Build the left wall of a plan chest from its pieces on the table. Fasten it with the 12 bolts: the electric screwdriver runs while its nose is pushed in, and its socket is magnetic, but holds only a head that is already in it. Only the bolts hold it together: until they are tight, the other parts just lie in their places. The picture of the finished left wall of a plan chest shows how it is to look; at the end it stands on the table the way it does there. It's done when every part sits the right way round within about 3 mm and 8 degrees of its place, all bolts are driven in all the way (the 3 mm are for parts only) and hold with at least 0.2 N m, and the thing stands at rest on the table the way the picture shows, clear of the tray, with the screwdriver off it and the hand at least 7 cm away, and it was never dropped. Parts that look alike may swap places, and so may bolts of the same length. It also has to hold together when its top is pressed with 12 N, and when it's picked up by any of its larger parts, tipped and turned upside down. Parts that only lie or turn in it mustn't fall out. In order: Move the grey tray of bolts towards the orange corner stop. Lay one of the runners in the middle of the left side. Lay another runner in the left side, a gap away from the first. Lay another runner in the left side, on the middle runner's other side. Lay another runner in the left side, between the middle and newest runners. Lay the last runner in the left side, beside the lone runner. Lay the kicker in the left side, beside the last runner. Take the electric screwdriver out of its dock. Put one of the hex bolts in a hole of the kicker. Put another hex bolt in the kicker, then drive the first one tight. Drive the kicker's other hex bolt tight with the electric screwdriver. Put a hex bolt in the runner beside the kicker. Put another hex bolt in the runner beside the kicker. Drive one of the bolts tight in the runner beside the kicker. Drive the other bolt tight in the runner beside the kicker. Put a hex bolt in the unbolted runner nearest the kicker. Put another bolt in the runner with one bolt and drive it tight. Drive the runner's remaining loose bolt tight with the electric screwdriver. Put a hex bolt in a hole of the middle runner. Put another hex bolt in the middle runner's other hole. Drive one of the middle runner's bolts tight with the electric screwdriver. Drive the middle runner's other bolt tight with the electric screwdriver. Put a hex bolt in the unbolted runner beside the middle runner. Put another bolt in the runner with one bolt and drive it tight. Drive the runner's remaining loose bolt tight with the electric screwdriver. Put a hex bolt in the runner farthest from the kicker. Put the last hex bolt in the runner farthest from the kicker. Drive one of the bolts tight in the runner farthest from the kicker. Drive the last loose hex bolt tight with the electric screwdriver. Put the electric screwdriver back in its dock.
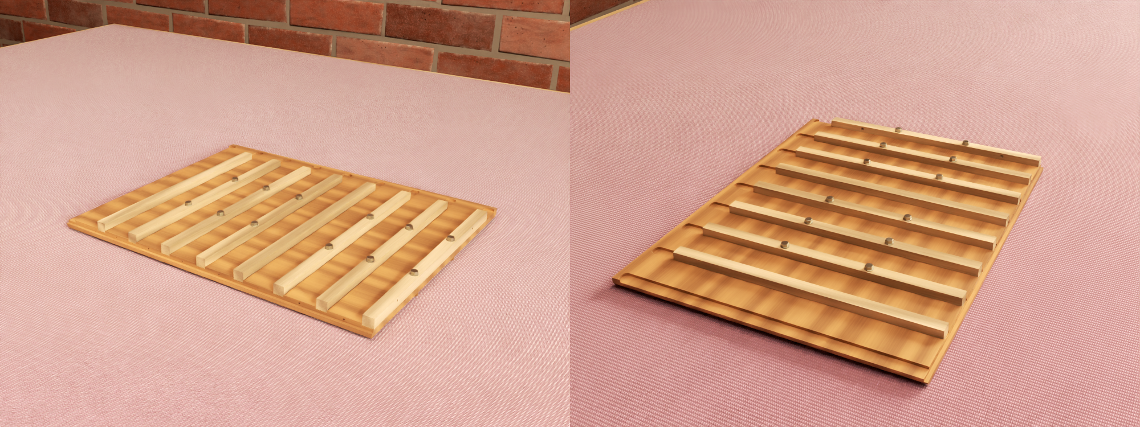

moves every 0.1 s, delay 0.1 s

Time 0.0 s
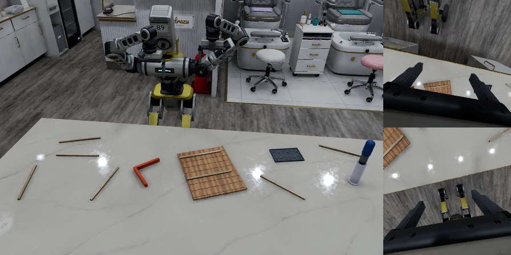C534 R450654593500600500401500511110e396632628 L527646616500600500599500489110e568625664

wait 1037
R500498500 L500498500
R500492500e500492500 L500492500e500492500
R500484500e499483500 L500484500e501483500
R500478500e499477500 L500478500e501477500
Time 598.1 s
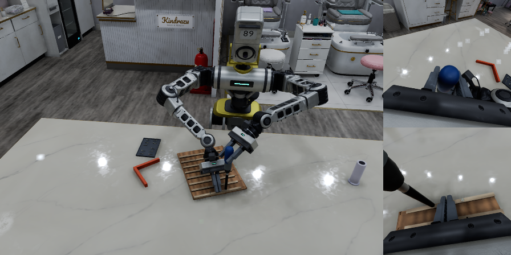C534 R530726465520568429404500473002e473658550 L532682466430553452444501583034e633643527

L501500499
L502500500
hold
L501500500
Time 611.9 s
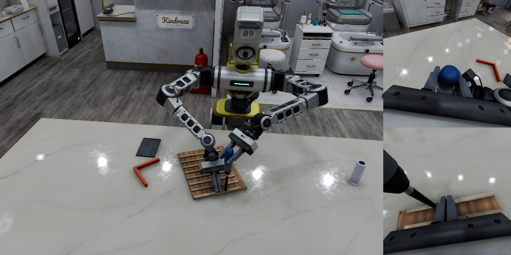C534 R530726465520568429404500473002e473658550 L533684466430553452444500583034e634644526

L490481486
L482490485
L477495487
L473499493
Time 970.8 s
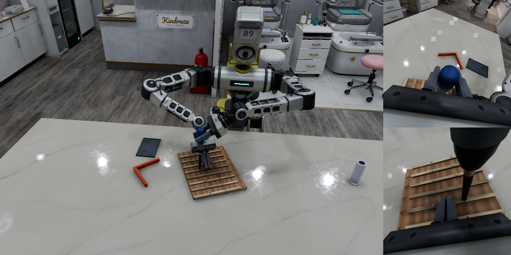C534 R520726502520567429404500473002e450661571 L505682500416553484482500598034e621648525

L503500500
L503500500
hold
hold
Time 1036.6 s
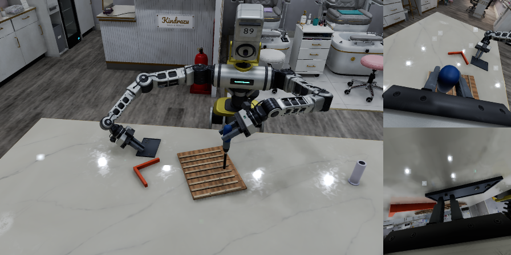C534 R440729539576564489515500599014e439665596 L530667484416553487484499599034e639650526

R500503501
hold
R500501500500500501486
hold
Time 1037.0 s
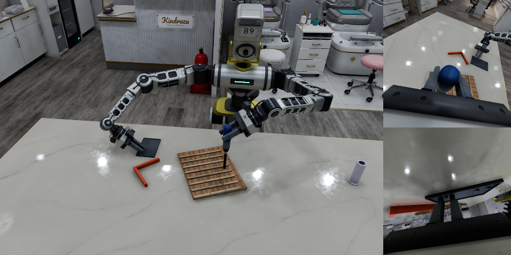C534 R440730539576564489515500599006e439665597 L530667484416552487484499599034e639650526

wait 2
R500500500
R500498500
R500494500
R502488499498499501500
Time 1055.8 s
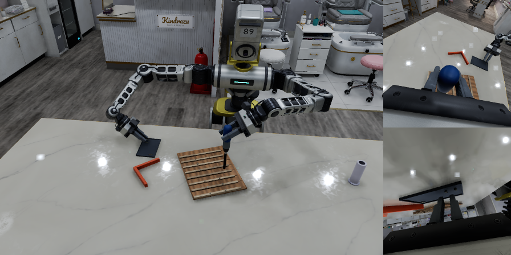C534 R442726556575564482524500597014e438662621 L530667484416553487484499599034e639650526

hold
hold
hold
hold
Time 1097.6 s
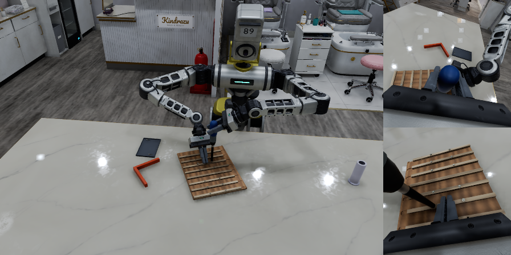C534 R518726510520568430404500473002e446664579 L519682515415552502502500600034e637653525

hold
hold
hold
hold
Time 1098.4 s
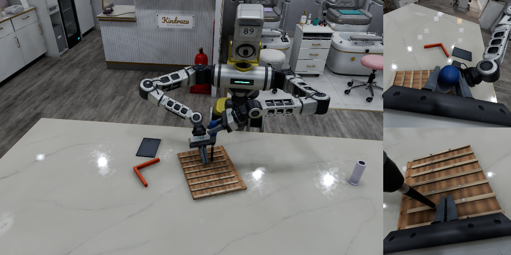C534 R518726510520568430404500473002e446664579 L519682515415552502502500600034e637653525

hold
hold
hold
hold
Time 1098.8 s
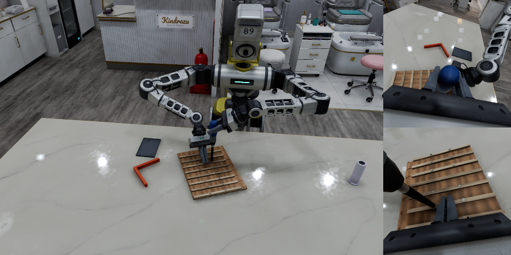C534 R518726510520568430404500473002e446664579 L519682515415552502502500600034e637653525

hold
hold
hold
hold
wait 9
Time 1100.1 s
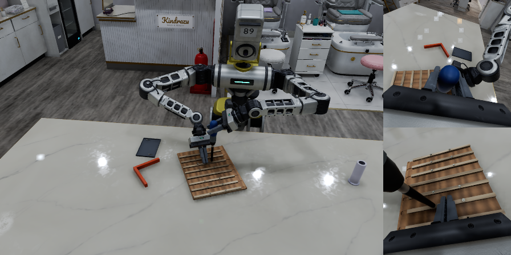C534 R518726510520568430404500473002e446664579 L519682515415552502502500600034e637653525

hold
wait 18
L500500499
L500500498
L501500498
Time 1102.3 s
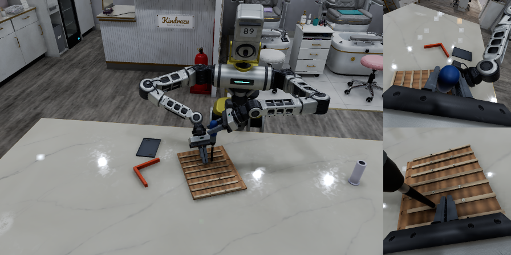C534 R518726510520568430404500473002e446664579 L519682515415552502502500600034e637653525

L501500498
L501500498
hold
hold
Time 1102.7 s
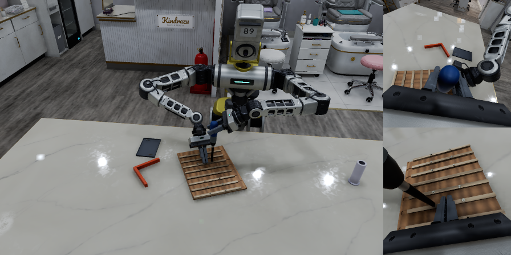C534 R518726510520568430404500473002e446664579 L519682514415552502502500600034e637653525

L499501501
hold
hold
hold
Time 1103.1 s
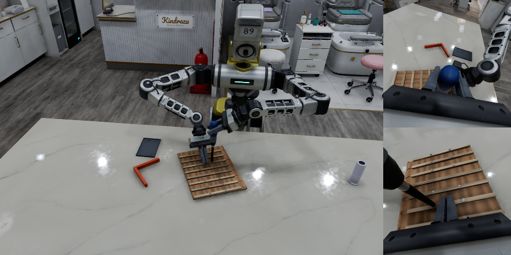C534 R518726510520568430404500473002e446664579 L519682514415552502502500600034e637653525

hold
hold
L500501500
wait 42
L499501500
L499501501
L498501502
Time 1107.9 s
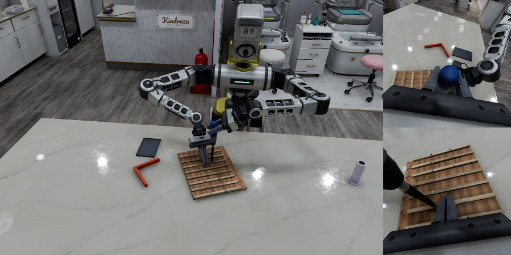C534 R518726510520568430404500473002e446664579 L519682515415552501502500600034e637653525

L498501502
L499501502
hold
hold
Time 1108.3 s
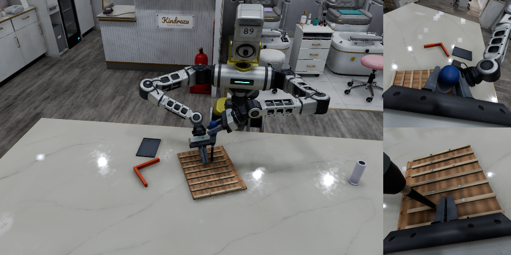C534 R518726510520568430404500473002e446664579 L519682515415553501502500600034e637653525

hold
hold
L500498499
L500498498
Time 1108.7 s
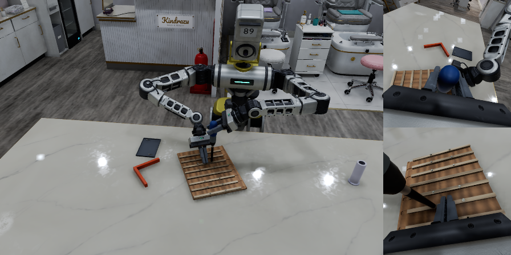C534 R518726510520568430404500473002e446664579 L519682515415553501502500600034e637653525

L500499498
hold
hold
hold
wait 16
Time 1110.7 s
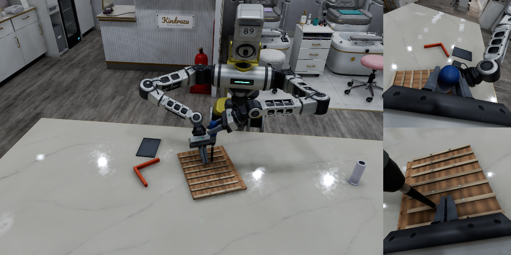C534 R518726510520568430404500473002e446664579 L519682515415553502502500600034e637653525

hold
hold
hold
hold
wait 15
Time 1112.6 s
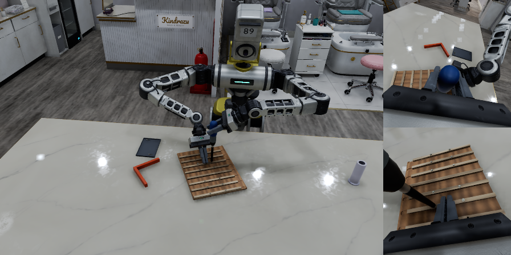C534 R518726510520568430404500473002e446664579 L519682515415553502502500600034e637653525

hold
hold
hold
hold
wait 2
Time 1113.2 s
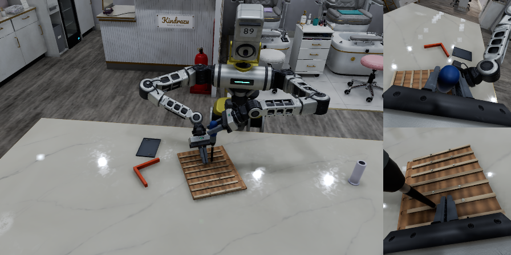C534 R518726510520568430404500473002e446664579 L519682515415553502502500600034e637653525

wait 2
L500500500
hold
L500501500
L500502500
L500502500
L500503500
L500504500
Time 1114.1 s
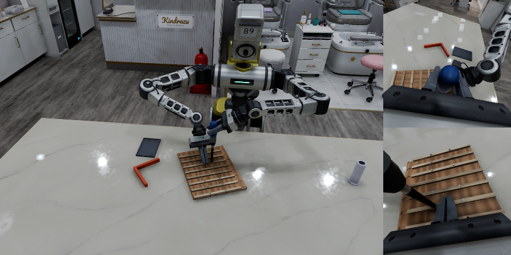C534 R518726510520568430404500473002e446664579 L519682515415552501502500600034e637653525

L500505499
L500506499
hold
hold
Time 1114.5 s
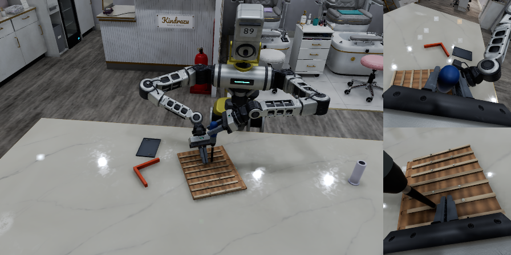C534 R518726510520568430404500473002e446664579 L519683515415552502502500600034e637654525

hold
hold
hold
hold
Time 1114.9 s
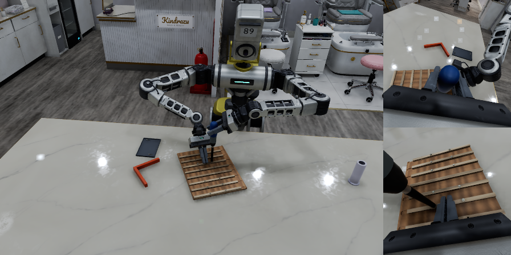C534 R518726510520568430404500473002e446665579 L519683515415552502502500600034e637654525

hold
hold
hold
hold
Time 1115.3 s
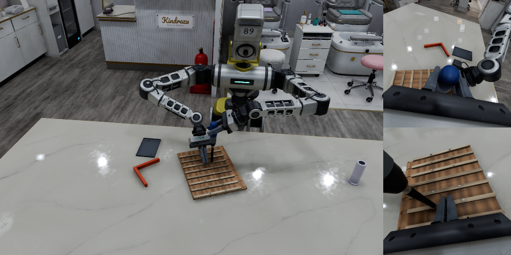C534 R518726510520568430404500473002e446665579 L519683515415552501502500600034e637654525

hold
hold
hold
hold
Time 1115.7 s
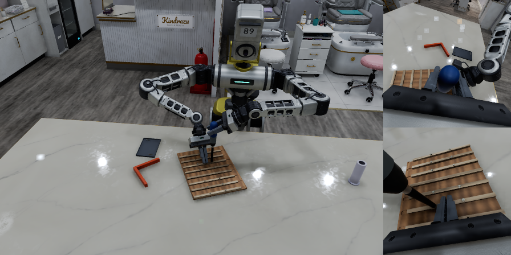C534 R518726510520568430404500473002e446665579 L519683515415552501502500600034e637654525

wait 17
L500505500
hold
L500506500
hold
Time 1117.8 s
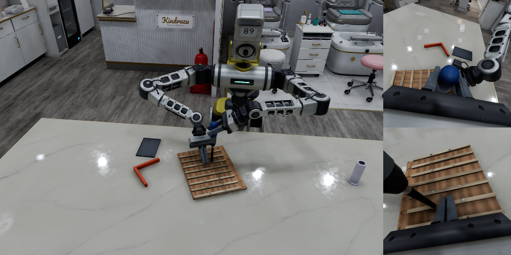C534 R518726510520568430404500473002e446664579 L519683515415552501502500600034e637654525

L500506500
hold
hold
hold
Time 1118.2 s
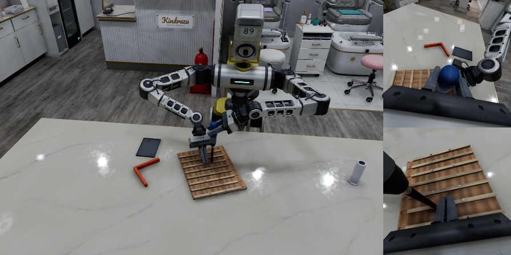C534 R518726510520568430404500473002e446665579 L519683515415552501502500600034e637654525

hold
hold
L500506500
hold
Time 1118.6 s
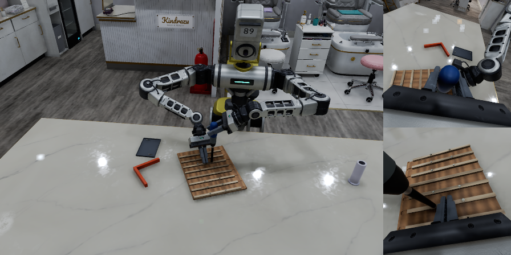C534 R518726510520568430404500473002e446665579 L519683515415552501502500600034e637654525

hold
hold
hold
hold
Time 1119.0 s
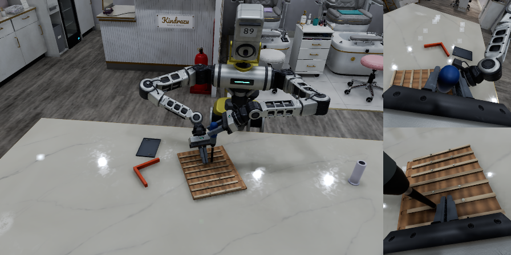C534 R518726510520568430404500473002e446665579 L519684515415552501502500600034e637654525

hold
hold
hold
hold
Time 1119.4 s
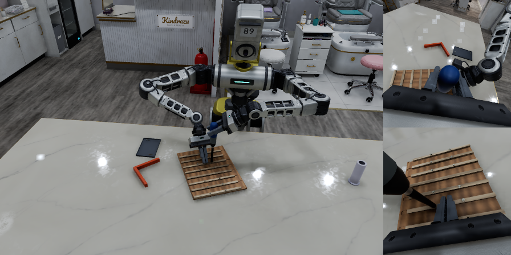C534 R518726510520568430404500473002e446665579 L519684515415552501502500600034e637654525

hold
hold
hold
L500506500
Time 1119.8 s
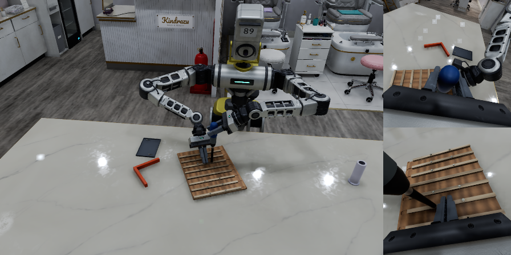C534 R518726510520568430404500473002e446664579 L519684515415552501502500600034e637654525

hold
hold
hold
L499506500
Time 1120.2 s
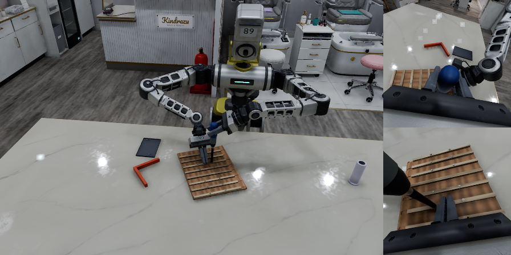C534 R518726510520568430404500473002e446664579 L519684515415552501502500600034e637654525

hold
hold
hold
hold
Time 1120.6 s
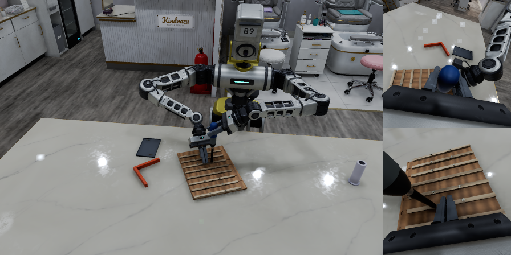C534 R518726510520568430404500473002e446664579 L519684515415552501502500600034e637654525

hold
hold
hold
L499506500
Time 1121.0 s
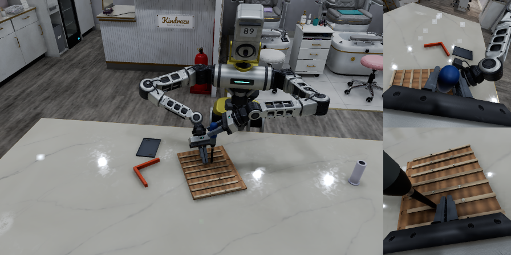C534 R518726510520568430404500473002e446664579 L519684515415552501502500600034e637654525

hold
L500505500
hold
L500505501
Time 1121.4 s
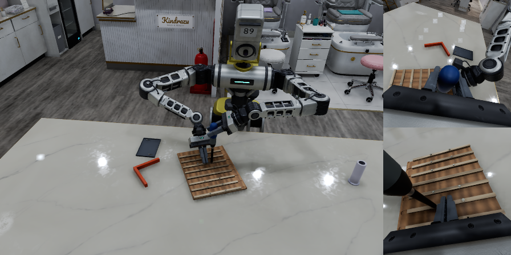C534 R518726511520568430404500473002e446664579 L519684515415552501501500600034e637654525

hold
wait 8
L500504500
L500501500
L500495500
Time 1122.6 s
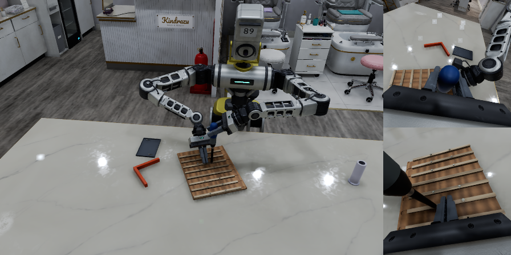C534 R518726511520568430404500473002e446665579 L519684515415552501502500600034e637654525

L500490498e499492501
Re501499498 L498483492
L494481487
L485487483
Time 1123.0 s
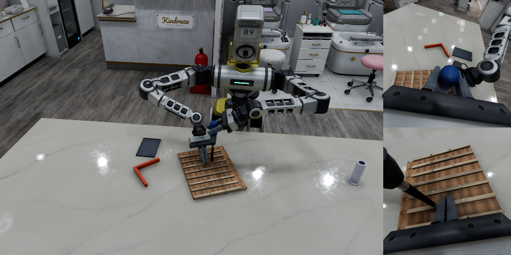C534 R518726511520568430404500473002e446664579 L518679513415552502502500600034e635651525

L478494483
L473498489
L473501497
L477504505
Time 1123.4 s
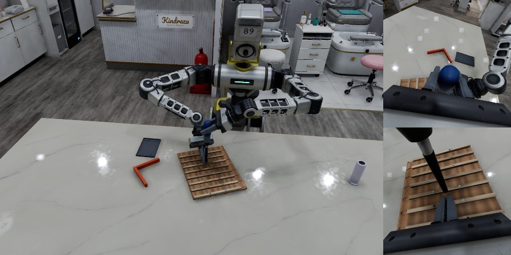C534 R518726510520568430404500473002e446664579 L508677507415553502502500600034e624652524

L484507509
L491507507
L496506504
L498504501
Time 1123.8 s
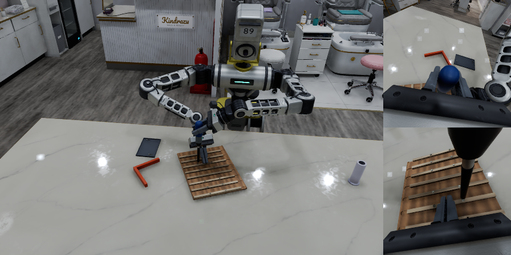C534 R518726510520568430404500473002e446664579 L502679510415552502502500600034e620652524

L500502500
L501501499
hold
hold
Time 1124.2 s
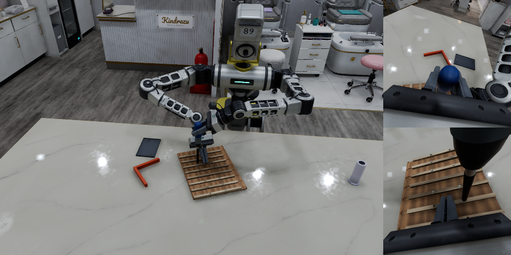C534 R518726510520568430404500473002e446664579 L502681510415552502502500600034e620653524

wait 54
L499501499
L499502499
L500502499
L501502499
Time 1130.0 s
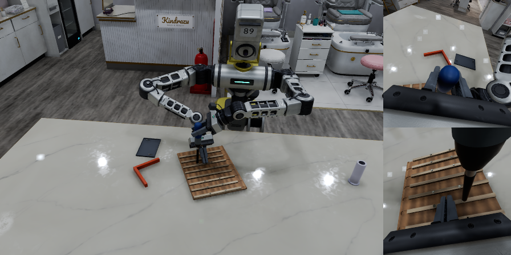C534 R518726510520568430404500473002e446664579 L502681510415552502502500600034e619653524

hold
L502501500
hold
L502500500
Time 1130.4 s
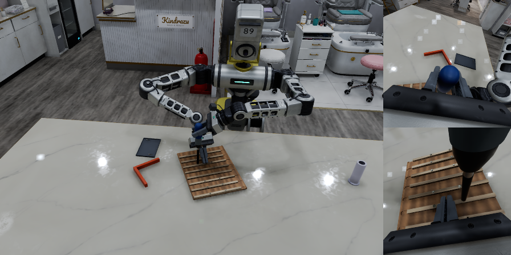C534 R518726510520568430404500473002e446664579 L502682510415552502502500600034e620653523

hold
L501500500
L500500500
L499501500
L498501500
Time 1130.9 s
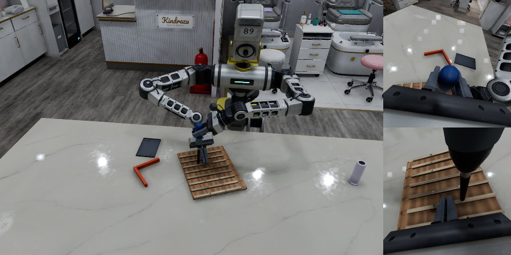C534 R518726510520568430404500473002e446664579 L503682510415552502502500600034e620653523

hold
hold
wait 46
L498501500
hold
